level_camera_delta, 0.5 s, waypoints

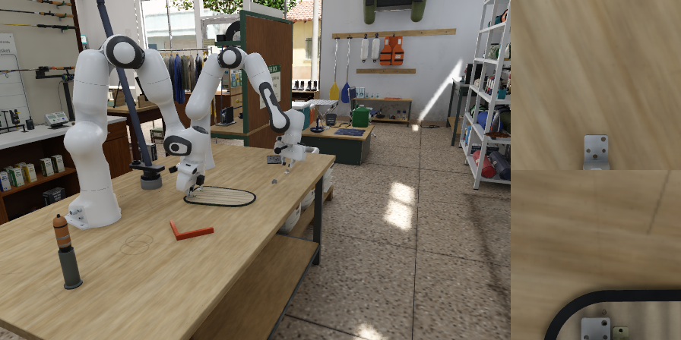R -298 557 1408, -25 96 9, 30 -1 95, 21. L 158 556 1752, -20 97 -16, -66 -1 75, 33. Camera 605, -1 32 95, 100 2 0

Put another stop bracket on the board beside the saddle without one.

R500510500501500500498 L500500500
